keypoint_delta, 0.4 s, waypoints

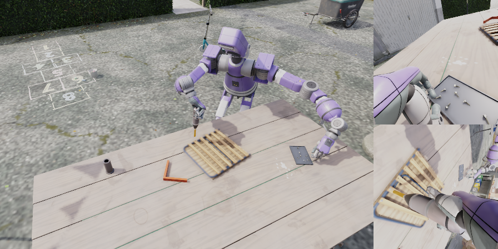R 39 841 1024, -21 63 -75, 92 39 8, 0, tips 70 93 79, 21 39 86, 5 39 74, -12 43 47. L 726 1032 940, -27 95 15, 48 0 88, 5, tips 17 -32 106, 18 -61 108, 7 -44 74, -10 -40 66. Base. Camera 1063, -1 64 76, 100 1 0

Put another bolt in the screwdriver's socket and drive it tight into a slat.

R500498500501502501501502501t495502502i500498494m500501494r499503499 L480529511500500500500500500t500500500i500500500m500500500r500500500 B500500500
